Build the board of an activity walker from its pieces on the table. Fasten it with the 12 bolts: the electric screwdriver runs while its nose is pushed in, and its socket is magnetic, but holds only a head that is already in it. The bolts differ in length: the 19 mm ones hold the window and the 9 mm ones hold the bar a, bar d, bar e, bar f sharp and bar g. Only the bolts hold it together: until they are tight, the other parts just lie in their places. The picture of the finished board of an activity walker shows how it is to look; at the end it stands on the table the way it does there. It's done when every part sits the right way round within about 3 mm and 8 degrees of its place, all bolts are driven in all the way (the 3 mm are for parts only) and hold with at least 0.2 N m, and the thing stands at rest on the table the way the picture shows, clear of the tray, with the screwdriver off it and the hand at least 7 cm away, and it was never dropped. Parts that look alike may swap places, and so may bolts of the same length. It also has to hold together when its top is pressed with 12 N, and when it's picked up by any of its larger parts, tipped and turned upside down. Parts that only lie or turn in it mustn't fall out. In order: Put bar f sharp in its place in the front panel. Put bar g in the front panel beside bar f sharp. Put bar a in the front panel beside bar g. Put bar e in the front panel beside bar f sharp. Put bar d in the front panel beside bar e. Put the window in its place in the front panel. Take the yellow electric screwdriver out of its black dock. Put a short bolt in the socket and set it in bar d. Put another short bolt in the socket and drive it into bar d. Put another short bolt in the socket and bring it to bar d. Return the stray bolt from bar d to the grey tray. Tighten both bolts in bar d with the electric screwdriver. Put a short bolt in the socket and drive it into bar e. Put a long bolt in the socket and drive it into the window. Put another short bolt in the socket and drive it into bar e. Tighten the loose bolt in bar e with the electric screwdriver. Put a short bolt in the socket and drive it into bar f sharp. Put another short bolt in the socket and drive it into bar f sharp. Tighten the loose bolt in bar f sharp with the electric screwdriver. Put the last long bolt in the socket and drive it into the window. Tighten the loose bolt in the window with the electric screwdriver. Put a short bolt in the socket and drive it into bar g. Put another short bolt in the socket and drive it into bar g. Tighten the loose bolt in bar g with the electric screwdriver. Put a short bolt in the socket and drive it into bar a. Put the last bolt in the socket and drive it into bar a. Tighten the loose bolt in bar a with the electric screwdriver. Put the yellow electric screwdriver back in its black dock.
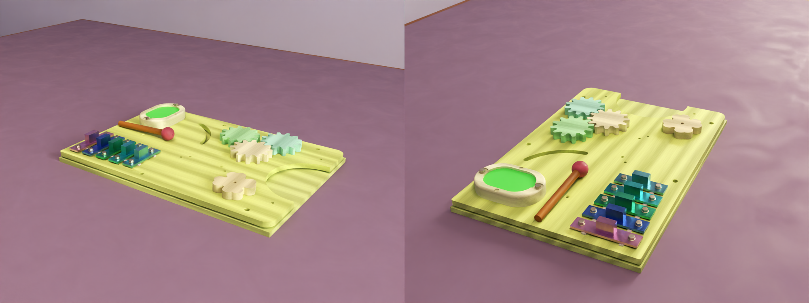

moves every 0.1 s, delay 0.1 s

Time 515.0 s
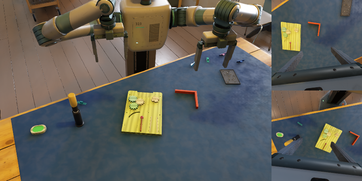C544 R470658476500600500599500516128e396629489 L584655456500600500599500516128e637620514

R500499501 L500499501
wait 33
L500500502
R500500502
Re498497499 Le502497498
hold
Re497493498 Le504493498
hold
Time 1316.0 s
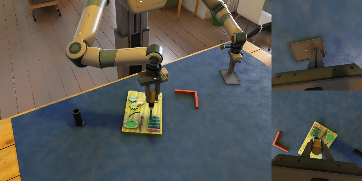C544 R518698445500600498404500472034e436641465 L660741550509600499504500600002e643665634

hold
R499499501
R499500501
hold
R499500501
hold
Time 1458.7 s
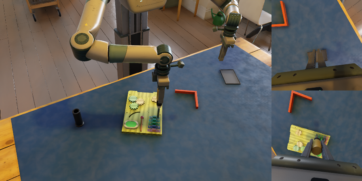C544 R529700450502600500504500400034e444626458 L634708543500600500503500600009e654654625

hold
hold
hold
hold
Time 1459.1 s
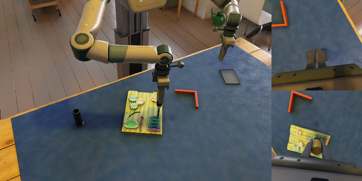C544 R529701450502600500504500400034e444626458 L634708543500600500503500600009e654653625

hold
hold
R499504501
hold
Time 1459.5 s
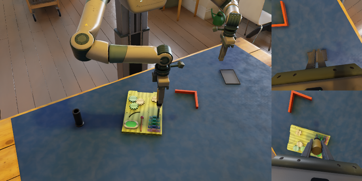C544 R530701450502600500504500400034e444626458 L634708543500600500503500600009e654654625

R499505501
hold
hold
hold
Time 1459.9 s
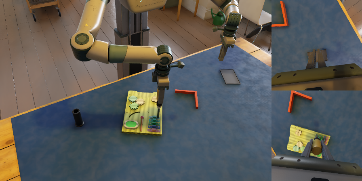C544 R530701450502600500504500400034e444626458 L634708543500600500503500600009e654653625

hold
hold
hold
R499504501
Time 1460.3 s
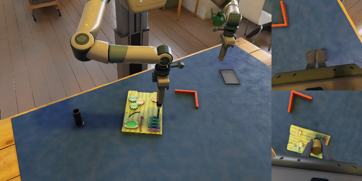C544 R530701450502600500504500400034e444626458 L634708543500600500503500600009e654654625

R499505501
hold
hold
hold
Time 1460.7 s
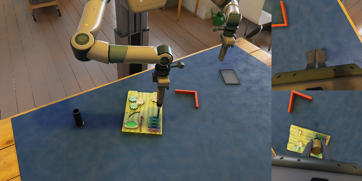C544 R530701450502600500505500400034e444626458 L634708543500600500503500600009e654653625

hold
hold
hold
hold
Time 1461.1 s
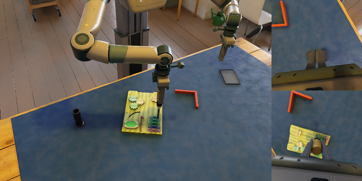C544 R530701450502600500504500400034e444626458 L634708543500600500503500600009e654654625

hold
hold
hold
hold
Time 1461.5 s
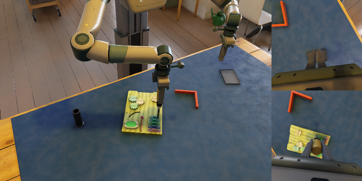C544 R530701450502600500504500400034e444627458 L634708543500600500503500600009e654654625

hold
hold
Re498526510
hold
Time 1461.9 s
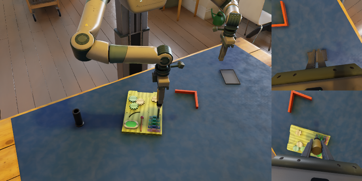C544 R530701450502600500504500400034e444627458 L634708543500600500503500600009e654654625

hold
hold
hold
hold
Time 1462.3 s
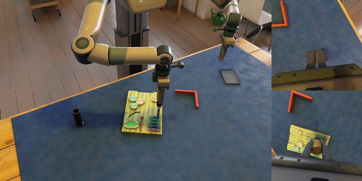C544 R530701450502600500504500400034e444632460 L634708543500600500503500600009e654654625

hold
hold
hold
R498504500
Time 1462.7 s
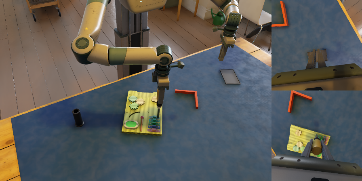C544 R530701450502600500504500400034e444632460 L634708543500600500503500600009e654654624

R498502499500501498500
R496499497502501497500
R495498495504500496500
R493498492506500495500
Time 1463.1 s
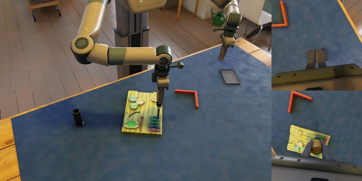C544 R529701449503600501504501400034e443632460 L634708543500600500503500600009e654654624

R491500490508500493500
R490501487509500492500
R489502486510500491500
R489503486511500491500
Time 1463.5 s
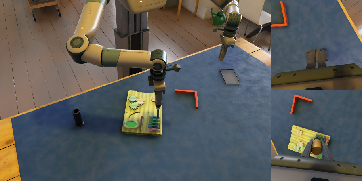C544 R527700446509599510505510401034e438632461 L634708543500600500503500600009e654654625

R489504486511501491500
R490505486511501492500
R490506486511500492500
R490506487510500492500
